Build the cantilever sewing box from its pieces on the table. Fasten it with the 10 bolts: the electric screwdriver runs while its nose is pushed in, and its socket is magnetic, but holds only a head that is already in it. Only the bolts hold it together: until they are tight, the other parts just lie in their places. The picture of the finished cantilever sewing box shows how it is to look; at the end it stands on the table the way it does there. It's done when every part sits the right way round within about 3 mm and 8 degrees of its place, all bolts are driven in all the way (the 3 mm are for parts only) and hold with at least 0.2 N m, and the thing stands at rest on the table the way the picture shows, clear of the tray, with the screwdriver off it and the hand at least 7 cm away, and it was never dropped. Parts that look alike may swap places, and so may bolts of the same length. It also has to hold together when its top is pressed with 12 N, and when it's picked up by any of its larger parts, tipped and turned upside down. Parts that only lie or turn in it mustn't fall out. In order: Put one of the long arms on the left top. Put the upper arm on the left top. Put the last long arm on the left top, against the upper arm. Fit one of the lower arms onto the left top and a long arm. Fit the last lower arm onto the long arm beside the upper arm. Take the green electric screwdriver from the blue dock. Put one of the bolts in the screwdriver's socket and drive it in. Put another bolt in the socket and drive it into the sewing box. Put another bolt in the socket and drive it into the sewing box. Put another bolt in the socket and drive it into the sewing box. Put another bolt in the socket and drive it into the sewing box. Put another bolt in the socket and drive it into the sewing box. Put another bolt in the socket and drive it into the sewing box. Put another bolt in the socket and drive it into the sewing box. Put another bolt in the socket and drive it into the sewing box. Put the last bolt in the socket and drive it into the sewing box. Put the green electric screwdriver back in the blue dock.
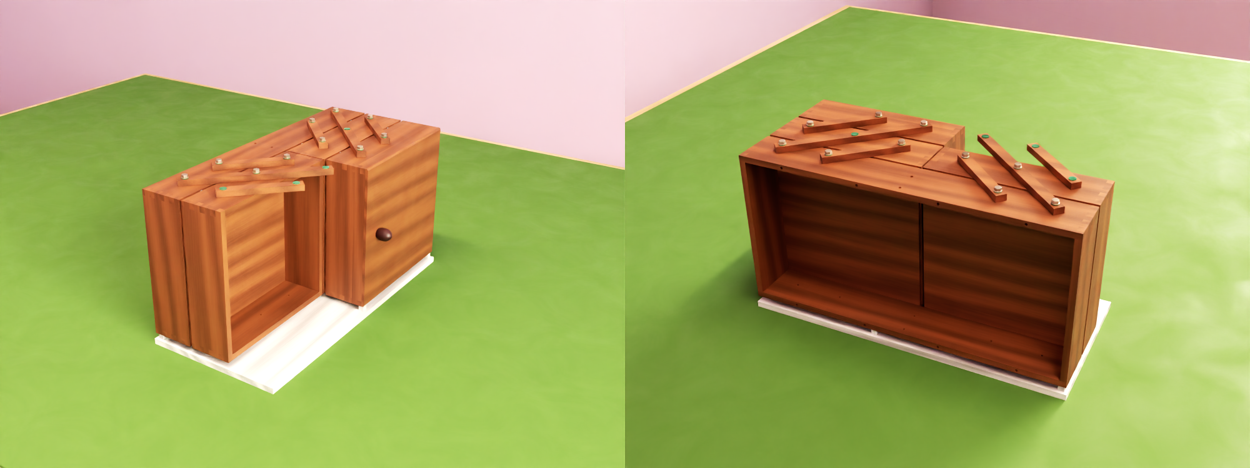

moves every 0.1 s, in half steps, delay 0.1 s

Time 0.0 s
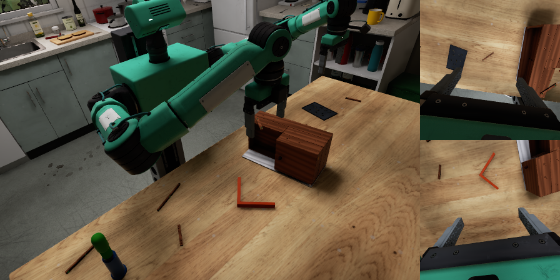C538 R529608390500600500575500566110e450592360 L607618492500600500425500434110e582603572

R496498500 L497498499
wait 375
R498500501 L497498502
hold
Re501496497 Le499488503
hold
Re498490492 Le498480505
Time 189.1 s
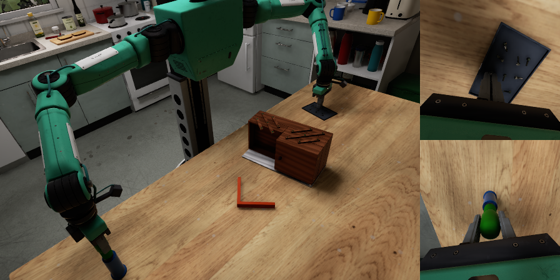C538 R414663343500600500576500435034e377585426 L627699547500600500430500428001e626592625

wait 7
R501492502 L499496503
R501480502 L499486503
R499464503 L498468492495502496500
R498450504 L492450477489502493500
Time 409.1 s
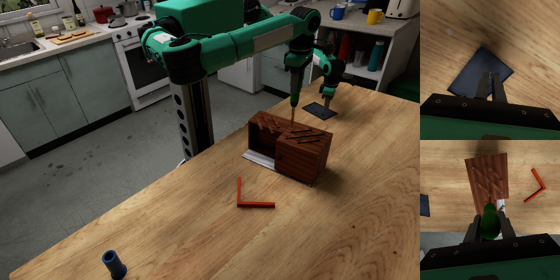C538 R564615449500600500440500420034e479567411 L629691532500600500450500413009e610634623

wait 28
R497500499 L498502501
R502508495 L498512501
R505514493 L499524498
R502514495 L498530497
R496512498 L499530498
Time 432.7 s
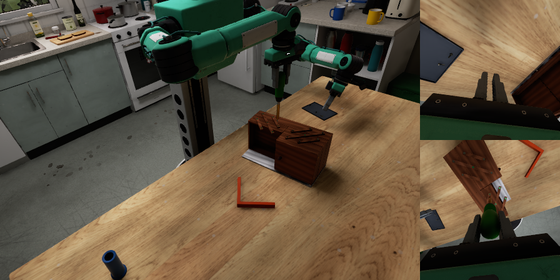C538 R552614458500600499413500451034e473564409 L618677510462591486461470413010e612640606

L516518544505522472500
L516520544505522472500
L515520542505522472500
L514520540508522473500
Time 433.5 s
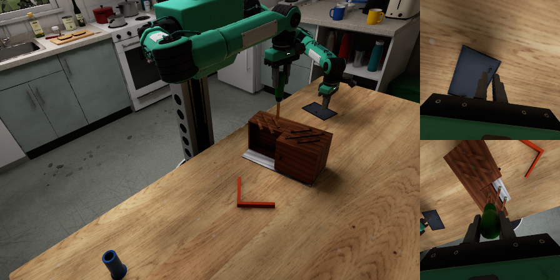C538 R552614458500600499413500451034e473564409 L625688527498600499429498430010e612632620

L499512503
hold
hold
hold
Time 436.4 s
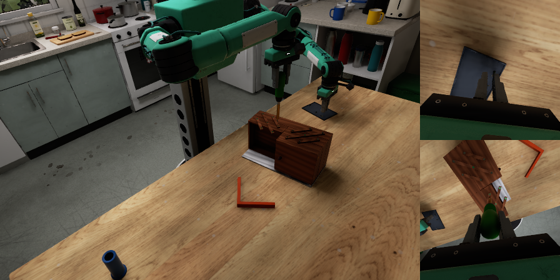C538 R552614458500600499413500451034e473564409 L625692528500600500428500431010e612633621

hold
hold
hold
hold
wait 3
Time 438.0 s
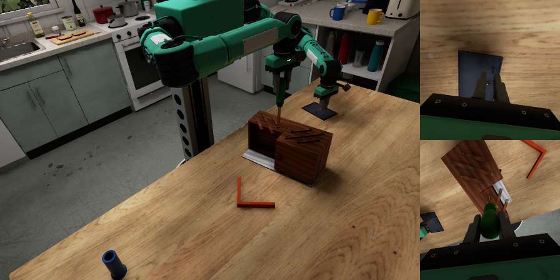C538 R553619457500600499413500451034e473567409 L624691529500600500411500455014e613630622

R497504502 L490492506500538500496
L490494506498538501500
R497500502 L491494505498538501500
R497500502 L491492505500538500500
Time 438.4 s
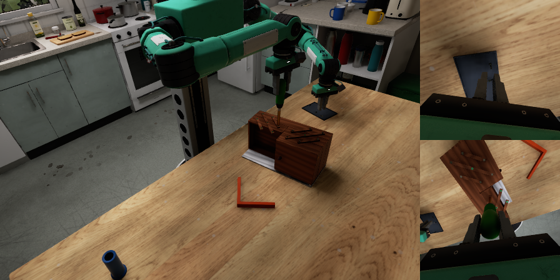C538 R553621457500600499413500451034e474568409 L622690530500600499402499482012e614627623

L491492505500538500500
L491494505500536500500
L491494505499536498500
L491494505499538498500
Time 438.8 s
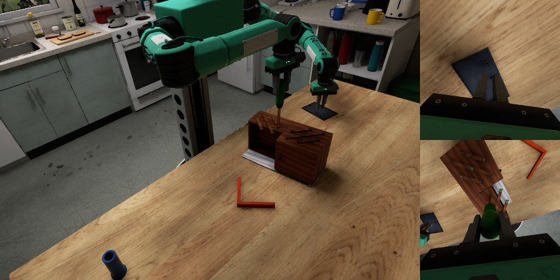C538 R553621457500600499413500451034e474568409 L621689531499600499400500510012e615625624

L492494507500538500500
L492494507500538500500
L491494505500536500500
L491494505500536500500
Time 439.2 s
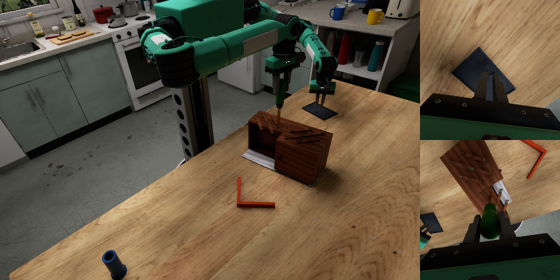C538 R553621457500600499413500451034e474568409 L619688533500600499407500538012e616622626

L491494505498538501500
L491494505498538501500
L491498505500538500500
L491504505500536500500
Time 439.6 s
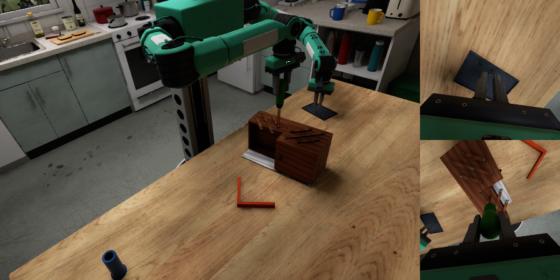C538 R553621457500600499413500451034e474568409 L618687534499600499422500562012e616620627

L491512505500530500500
L493518504500518500500
L497518502499508498500
hold
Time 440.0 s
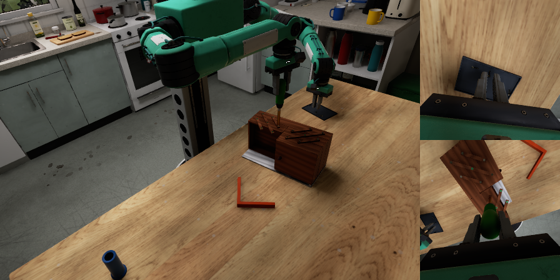C538 R553621457500600499413500451034e474568409 L617690534498600499435500576012e616620627

L497500499500500500500
hold
hold
hold
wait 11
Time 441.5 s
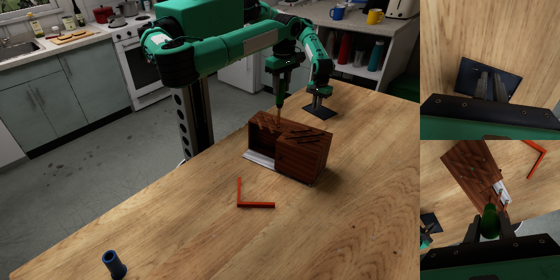C538 R553621457500600499413500451034e474568409 L617691534499600499435500576012e616620627

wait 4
R497502499
R497504499 L498500501497500502500
R496508500 L497500499492498507500
R496510500 L496504500487498514500
R497510499 L496508500482498522500
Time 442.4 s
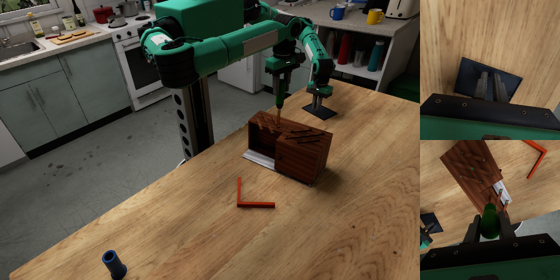C538 R553621457500600499413500451034e474568409 L617691534496600496434500575012e616619628

R498508501 L498508501481496522500
R498508501 L497508499479496523500
L497506499479498523500
R496508500 L497506499478498522500
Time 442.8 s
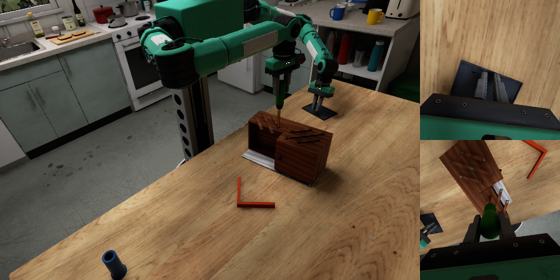C538 R553622457500600499413500451034e474568409 L617694534480596482433500574012e614616633

L499510498481496520500
R497508499 L502516499486498515500
L502514499491498508500
L500512500
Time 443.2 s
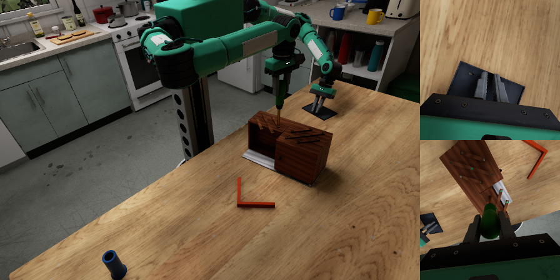C538 R553622457501600499413500451034e473568408 L617696534467589469432500573012e613616636

L497506499500500500500
hold
hold
L497504499500500500495
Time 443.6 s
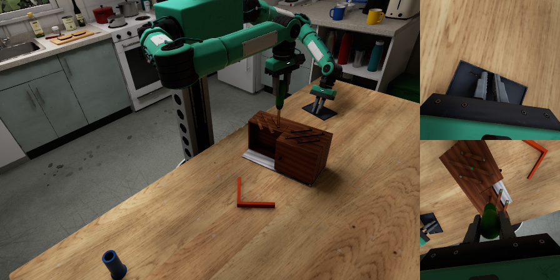C538 R553622457501600499413500451034e474569408 L617698534466588468431500573012e613616636

hold
hold
hold
hold
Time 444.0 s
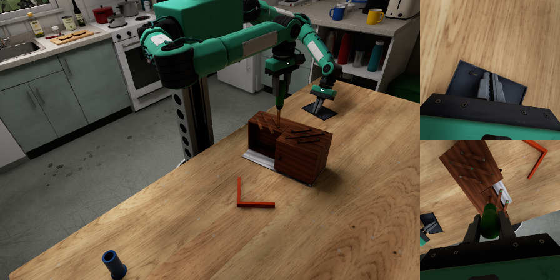C538 R553622457501600499413500451034e474569409 L617698534466588468431500573004e613616636

R498508501
L497504499500500500495
hold
hold
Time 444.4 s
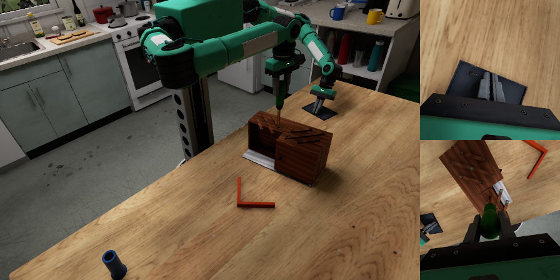C538 R553622457500600499413500451034e474569409 L617698534466588467431500573002e613616636

R496506500
R496508500
hold
hold
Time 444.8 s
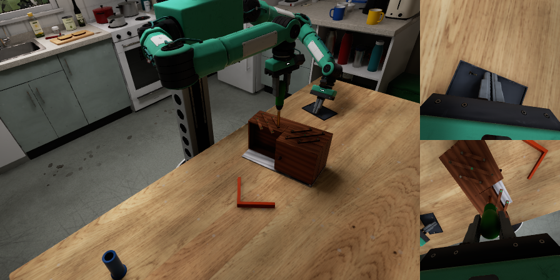C538 R553622457501600499413500451034e473569408 L617698534466588467431500573001e613616636

hold
R497508502
hold
hold
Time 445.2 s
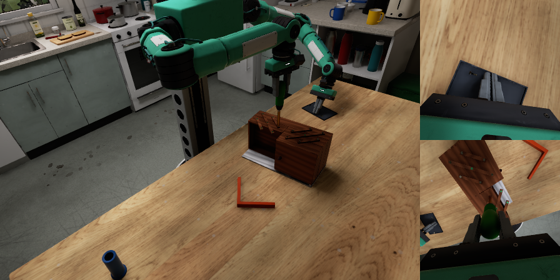C538 R553622457501600499413500451034e473569408 L617698534466588467431500573001e613616636

hold
R496506500
hold
hold
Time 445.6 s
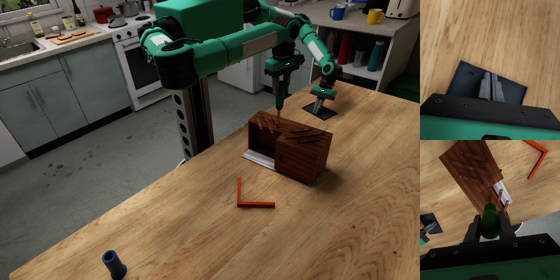C538 R553622457501600499413500451034e473569408 L617698534466588467431500573001e613616636

hold
R497508502
R498508501
hold
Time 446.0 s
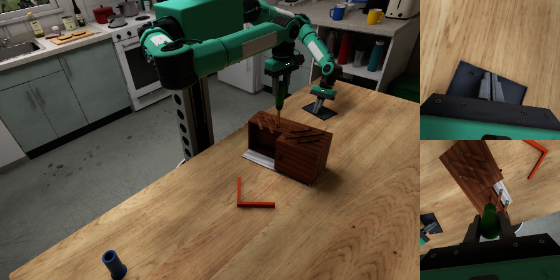C538 R553623457501600499413500451034e473569408 L617698534466588467431500573001e613616636

R497508499
hold
hold
hold
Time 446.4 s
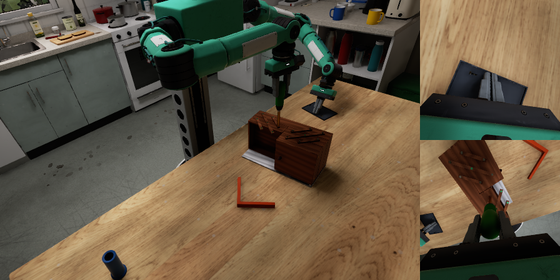C538 R553623457501600499413500451034e473569408 L617698534466588467431500573001e613616636

hold
R497508502
hold
R496510500
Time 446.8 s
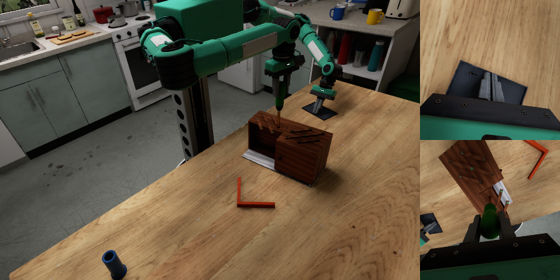C538 R553623457501600499413500450034e473569408 L617698534466588467431500573001e613616636

hold
hold
hold
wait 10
R496502500 L497502499
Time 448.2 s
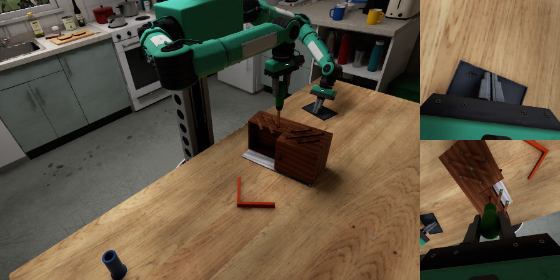C538 R553623457501600499413500451034e473569408 L617698534466588467431500573001e613616636

R497464499 L497494499502500499500
R500424500 L497486502502500496500
R506414503e509452511 L497486502510500490500
R516432507 L498490504517500481500
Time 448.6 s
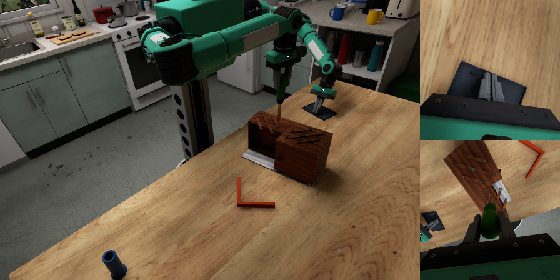C538 R553613457500600500413500451034e473566409 L617696534467589469431500573001e613616636

R544460512 L499496503521500477500
R573482519 L502500503525500475500
R593496523 L502504503526500474500
R602500522 L504502502526500474500
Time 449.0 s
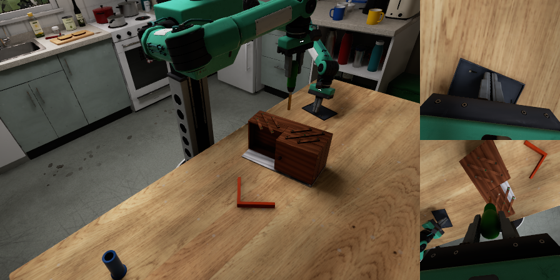C538 R565606460500600500413500451034e482560414 L617696535483597484431500572001e614617633

R603498524 L504502502521500477500
R597496525 L499504503517500481500
R584496522 L497508502511500487500
R566496515 L498512501504500495514
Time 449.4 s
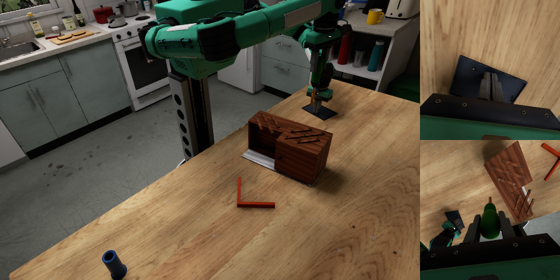C538 R587606465500600500413499451034e501560425 L618697535499600499431500572001e615622627

R544496509 L498508501500500500508
R526496506
R511498503
L497498499
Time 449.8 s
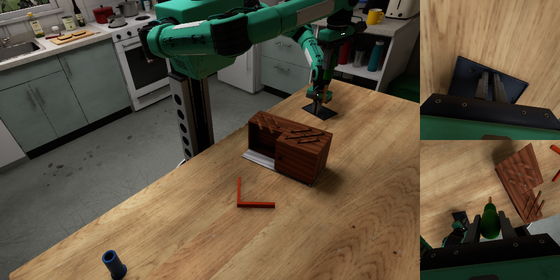C538 R597606467500600499413500451034e510560433 L618699535500600500431500572009e615623626

hold
L500500500
hold
hold
L498500501502500499491
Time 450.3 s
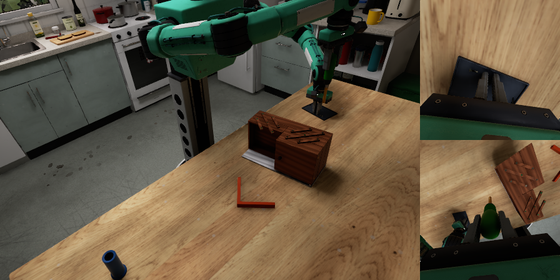C538 R597606467500600499413500451034e510560433 L619699535500600500431500572009e615623626

hold
hold
hold
hold
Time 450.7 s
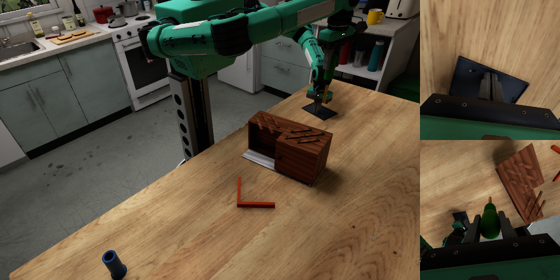C538 R597606467500600499413500451034e510560433 L619699535500600500431500572001e615623626

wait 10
L496494500
L496482500
L494466494498492504500
L492454486499482510500
L490456478499474514500
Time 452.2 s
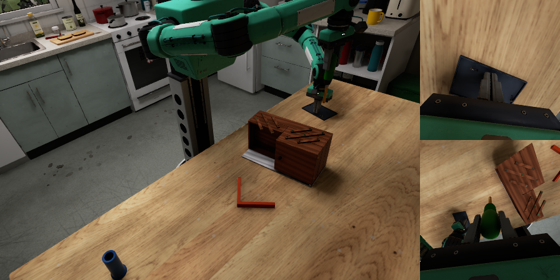C538 R597606467500600499413500451034e510560433 L618695535499600500429500571001e616622626

L490468474498470517500
L489478472498466517500
L490480474498466517500
L491482473499466519500
